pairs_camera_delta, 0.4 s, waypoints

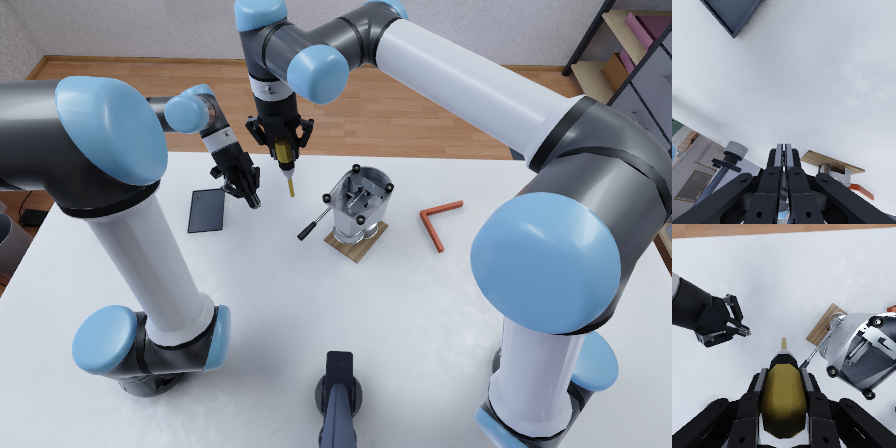R -109 -157 749, 0 55 84, 100 6 -5, 34. L -221 -65 934, 40 86 33, 51 -51 69, 2. Camera 850, 0 -53 -85

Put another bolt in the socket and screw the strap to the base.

R: position x=+1 y=-1 z=-1 rotation rx=+0.0 ry=-0.1 rz=+0.1 grip=-10 | L: position x=+70 y=+2 z=-8 rotation rx=-5.4 ry=+25.5 rz=-11.0 grip=-2
